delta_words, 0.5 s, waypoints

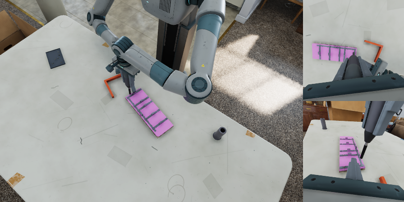R -75 1000 607, 34 50 -80, -92 -1 -39, 0. L -95 874 576, 1 100 1, -80 0 60, 37. Base. Camera 1056, 3 88 47, 100 -3 0

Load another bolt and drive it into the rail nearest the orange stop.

R right 0 tipaway 0 L left 7 down 25 away 5 tipaway 0 close 37 B500500500
